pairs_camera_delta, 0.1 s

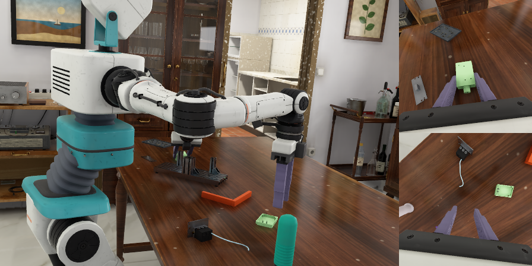R 213 173 1088, -7 97 21, 43 -16 89, 50. L -84 103 1913, -19 54 82, 98 4 19, 50. Base. Camera 1292, 7 -97 -21

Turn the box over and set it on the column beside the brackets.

L: position x=+0 y=-4 z=-1 grip=-10 | base forward=+0 left=+0 turn_left=+0.0
